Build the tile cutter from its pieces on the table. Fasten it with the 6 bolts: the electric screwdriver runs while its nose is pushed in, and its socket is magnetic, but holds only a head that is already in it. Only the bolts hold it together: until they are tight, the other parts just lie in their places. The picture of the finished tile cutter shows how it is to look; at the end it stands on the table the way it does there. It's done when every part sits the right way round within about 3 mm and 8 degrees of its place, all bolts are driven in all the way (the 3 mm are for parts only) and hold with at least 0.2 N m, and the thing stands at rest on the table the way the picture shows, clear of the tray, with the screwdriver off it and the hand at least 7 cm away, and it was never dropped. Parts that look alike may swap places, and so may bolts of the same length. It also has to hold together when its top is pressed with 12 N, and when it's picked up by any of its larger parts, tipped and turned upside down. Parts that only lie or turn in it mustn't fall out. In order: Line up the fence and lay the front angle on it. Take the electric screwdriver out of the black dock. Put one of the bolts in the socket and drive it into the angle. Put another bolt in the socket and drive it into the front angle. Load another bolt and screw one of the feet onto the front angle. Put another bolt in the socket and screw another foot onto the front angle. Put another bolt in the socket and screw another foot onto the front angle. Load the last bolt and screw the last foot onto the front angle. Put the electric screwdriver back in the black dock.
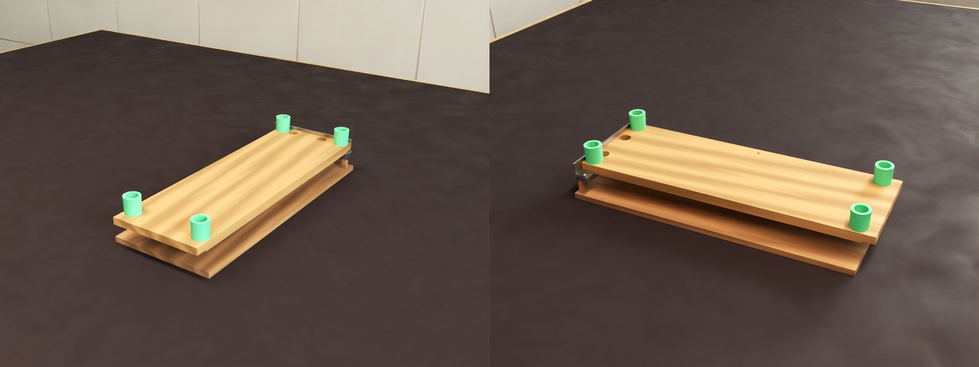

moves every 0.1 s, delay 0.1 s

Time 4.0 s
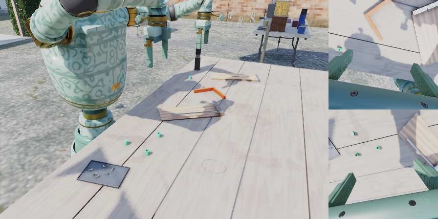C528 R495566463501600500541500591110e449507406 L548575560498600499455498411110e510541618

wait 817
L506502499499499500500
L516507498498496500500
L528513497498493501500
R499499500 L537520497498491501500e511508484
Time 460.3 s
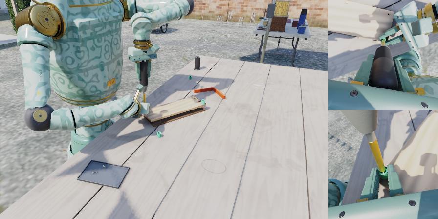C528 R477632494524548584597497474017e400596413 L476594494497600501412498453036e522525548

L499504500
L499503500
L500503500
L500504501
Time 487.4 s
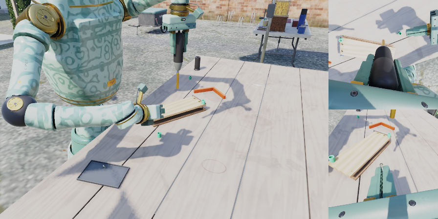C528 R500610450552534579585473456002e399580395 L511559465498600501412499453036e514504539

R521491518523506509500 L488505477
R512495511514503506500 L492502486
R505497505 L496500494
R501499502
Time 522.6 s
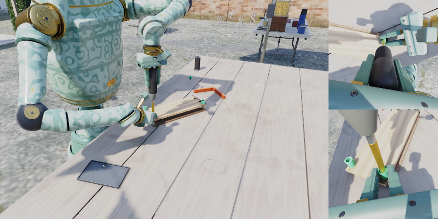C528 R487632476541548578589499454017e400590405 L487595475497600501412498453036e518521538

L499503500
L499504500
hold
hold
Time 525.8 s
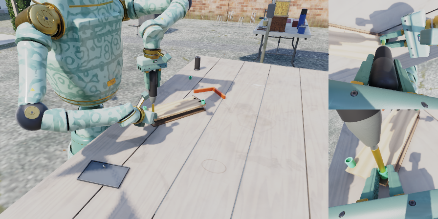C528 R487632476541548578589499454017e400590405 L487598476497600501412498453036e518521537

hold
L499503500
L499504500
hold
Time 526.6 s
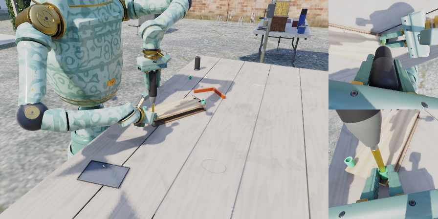C528 R487632476541548578589499454017e400590405 L487598475498600501412498453036e518521537

hold
hold
L500504500
hold
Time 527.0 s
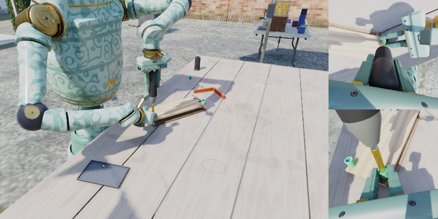C528 R487632476541548578589499454017e400590405 L487598475498600501412498453036e518521537

hold
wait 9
L500502501
L500500501
R500500500 L500496501
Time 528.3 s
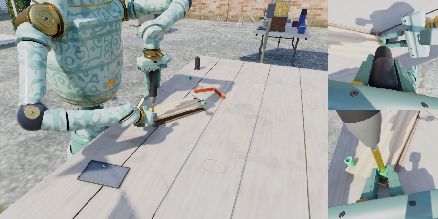C528 R487632476541548578589499454017e400590405 L487598475497600501412498453036e518521537

L499493500
L499490500
L499484500
L500482501
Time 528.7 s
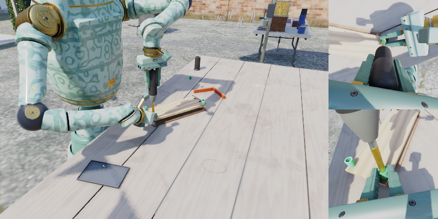C528 R488632476540548578589499455017e400590405 L487596475498600501412498453036e518519538

L500481501
L500483500
R499501500 L499487500
L500492500
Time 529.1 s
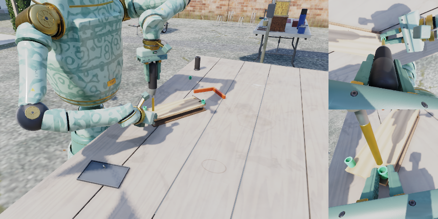C528 R488632476540548578589499455017e400590405 L487588476498600501412498453036e517514539

hold
hold
hold
hold
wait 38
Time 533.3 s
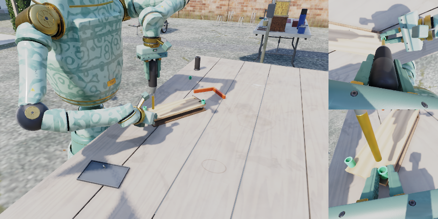C528 R488632476541548578589499454017e400590405 L487587476498600501412498453036e517513539

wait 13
R499502501500500500517
hold
R500501501
R500499500
R499498499 L500497502
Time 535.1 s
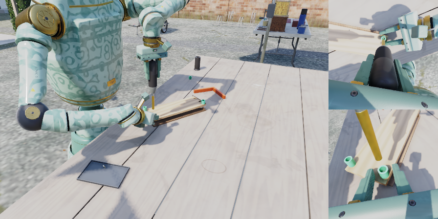C528 R487633476540548578589499454034e400590406 L487587475498600501412498453036e517513539

R498495498 L501494504
R497490496499500499500 L504490508
R496484493498499498500 L507486513
R494482489495496495503 L509483514
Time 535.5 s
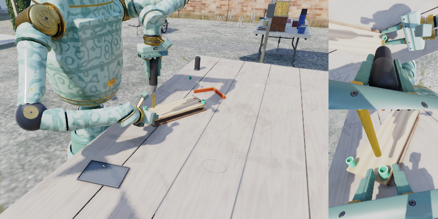C528 R487631475541548578589498454034e399589404 L488585477498600501412498453036e517512541

R491485485489491489500 L510482510
R488491482482485482494 L510482505
R486496479477479476500 L511482501
R486500478474475473500 L512483499
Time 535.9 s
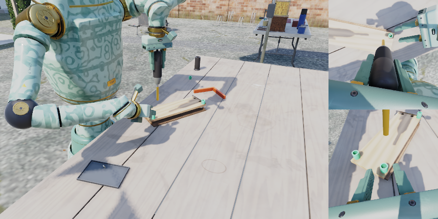C528 R484625468539554575592477468030e396584399 L492578482497600501412498453036e518508547

R486501477473473473500 L512483498
R485501477473471474496 L511483497
R484501476474469475500 L511482497
R484502476474467477500 L511482498
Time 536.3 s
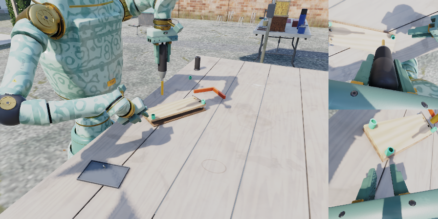C528 R478624458536567565577440519027e392578394 L497571481497600501412498453036e517505549

R485502476475466479500 L511482499
R485501476476465479496 L512482499
R485501476476463480500 L512482498
R484501476477462482500 L511482498
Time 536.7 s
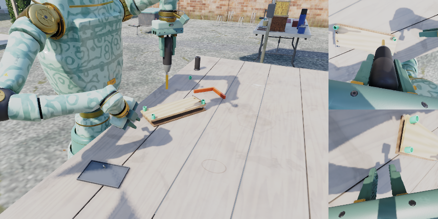C528 R472624448530578555532438571023e389571390 L503564480497600501412498453036e516502550

R484500476478461484500 L512482498
R484500477479460485496 L512482498
R485501476479459487500 L511482498
R485501475480459488500 L511482498
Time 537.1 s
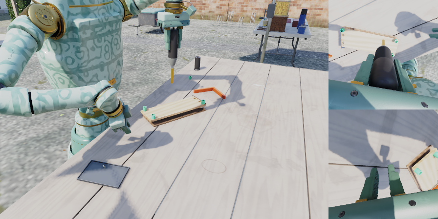C528 R466624439523588542471465589019e386566387 L508557479497600501412498453036e515499551

R485500475481457490500 L511482498
R484500475482456492495 L511483498
R484500475483456493500 L511483498
R485500476484456495500 L509487498
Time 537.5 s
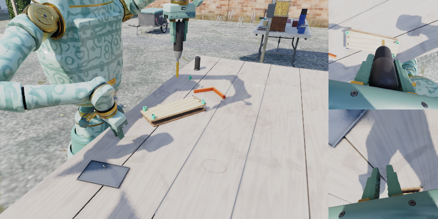C528 R459625428514595528419495558014e384561385 L513550478497600501412498453036e514496550

R484500476485454497500 L507492499
R484500476486454498496 L505499500
R485500476487456500500 L502506500
R486502477488459501500 L500510500
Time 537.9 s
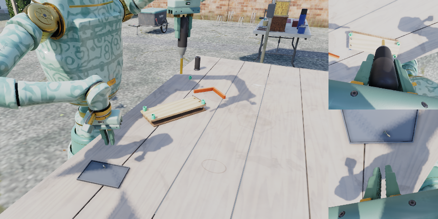C528 R451625418506599514400507495009e382557384 L516547477498600501412498453036e513496549

R489507482491467502500 L499511501
R492514488494477502500 L499511501
R496521495497488502500 L499511501
R498522499499496501500 L500509500
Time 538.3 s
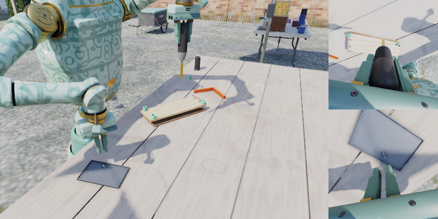C528 R447628410501600502413502450009e381556384 L516552477498600501412498453036e515499549

R500517500 L500506500
R500510500 L499502501
L499500501
R499500500
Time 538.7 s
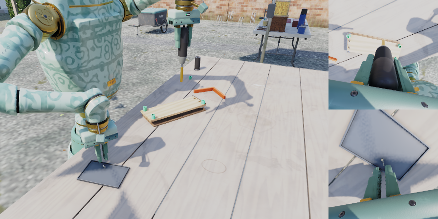C528 R446636409499600501417500444009e382560385 L516556477498600501412498453036e516500549

hold
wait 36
R500500500
R501501499500499500500
R502504497
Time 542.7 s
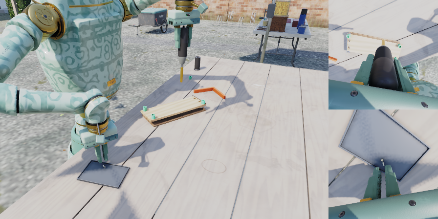C528 R446636409499600501417500445009e382560385 L516556477498600501412498453036e516500549

R503507494
R504509493500499499500
R503509494
R502508496e500508503
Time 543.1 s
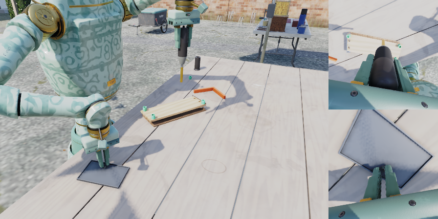C528 R448640407500600501418500443009e383561385 L516556477498600501412498453036e516500549

R501506498
R500504499
hold
R499500501
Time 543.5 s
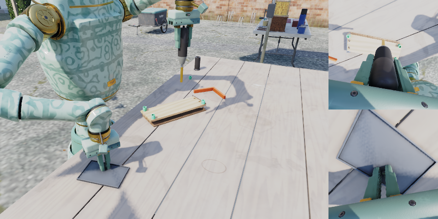C528 R448642406500600501418500443009e383564386 L516556477498600501412498453036e516501549

hold
hold
hold
R500500500500500500497
hold
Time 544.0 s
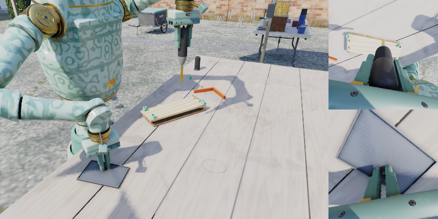C528 R448642406500600501418500443009e383564386 L516556477498600501412498453036e516501549

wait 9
R499499500
hold
hold
R499499498
R499498496
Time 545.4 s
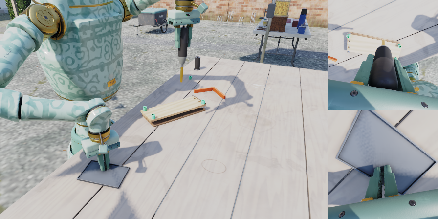C528 R448642406500600501418500443006e383564386 L516556477498600501412498453036e516501549

R500499494
R500499494
R500499495
R500500497
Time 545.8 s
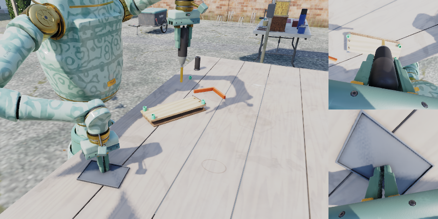C528 R448642403500600501418500443006e382563386 L516556477498600501412498453036e516501549

hold
hold
R499500500
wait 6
R500499500499500500504
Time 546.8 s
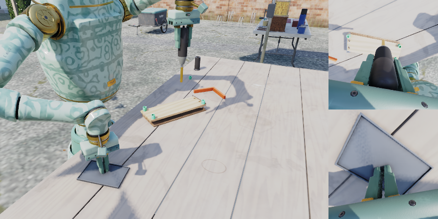C528 R448642403500600501418500443006e382563386 L516556477498600501412498453036e516501549

hold
hold
R500497500
R499494501
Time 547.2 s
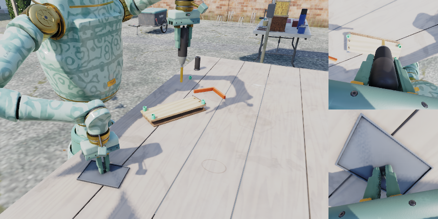C528 R448642402500600500418500443010e382563386 L516556477498600501412498453036e516501549

R498491503
R497489505
R495489507
R495491507
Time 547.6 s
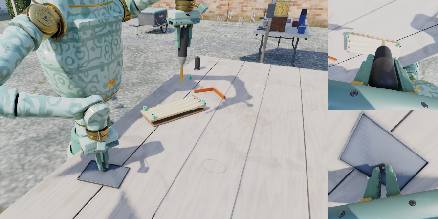C528 R447638404500600500418500443010e382561385 L516556477498600501412498453036e516501549

R496495506
R498497504
hold
hold
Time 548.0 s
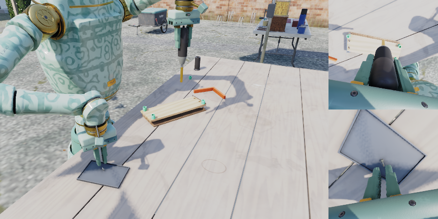C528 R446636406500600500418500443010e380560385 L516556477498600501412498453036e516501549

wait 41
R499501501
R499503501
R499506500
R499510500501500500500
R499511500
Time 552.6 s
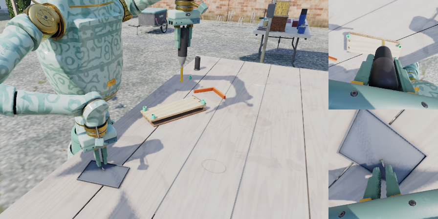C528 R446638406500600500418500443010e381561385 L516556477498600501412498453036e516501549

R499510500
R499507500
R499504501
hold
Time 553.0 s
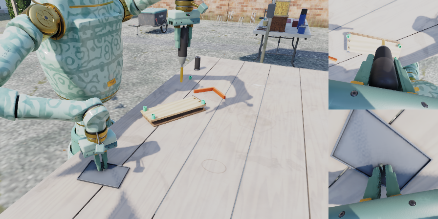C528 R446642406499600501418500443010e381563386 L516556477498600501412498453036e516501549

R500501501
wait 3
R500501501500500500497
hold
hold
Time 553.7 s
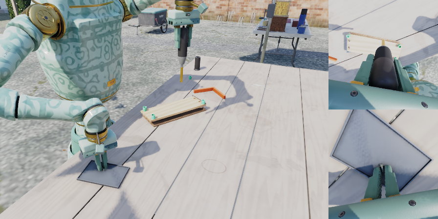C528 R446642406500600501418500443004e381563386 L516556477498600501412498453036e516501549

R499501500500500500497
hold
hold
hold
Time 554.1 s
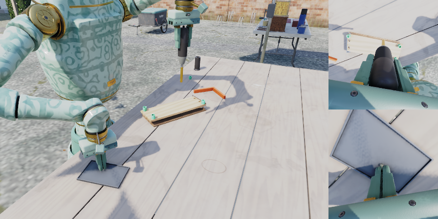C528 R446642406500600501418500443001e381563386 L516556477498600501412498453036e516501549

hold
R500501500500499500507
hold
R500501500500500500500
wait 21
R500498501
R500494501
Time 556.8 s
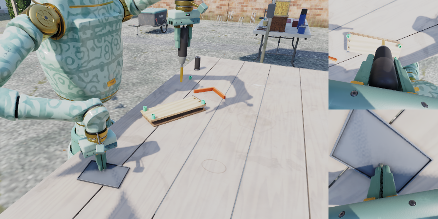C528 R446642406499600501418500443002e381563386 L516556477498600501412498453036e516501549

R500485500
R500475500
R503471502502505499500
R506474506504513498500
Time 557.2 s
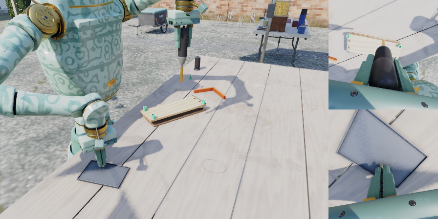C528 R446636406500600501418500443002e380560385 L516556477498600501412498453036e516501549

R511481510507524497500
R517487516511535496500
R521491519514541497500
R523492520517544499500
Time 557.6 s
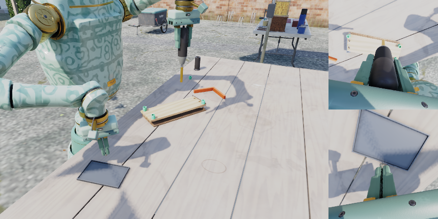C528 R450628409505600507406507466002e380557384 L516556477498600501412498453036e516501549

R523492520518544500500
R522492520519544502500
R522492520521543504500
R523492520523543506500
